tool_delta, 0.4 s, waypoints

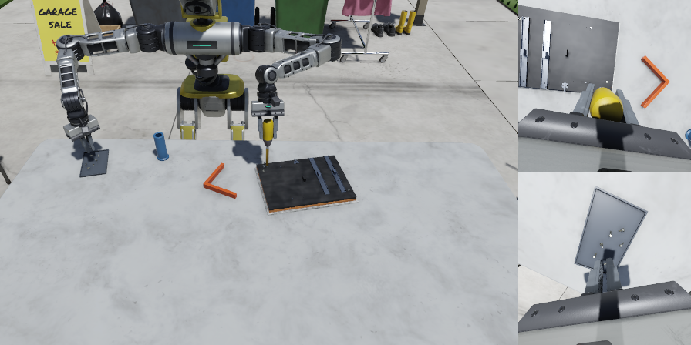R -649 925 1184, 0 100 1, -68 1 -73, 8. L 34 809 1112, 3 93 -37, -100 0 -8, 37. Base. Camera 978, 0 66 75, 100 0 0

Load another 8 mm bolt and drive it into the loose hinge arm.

R500500500500500500501 L501499502500500500490
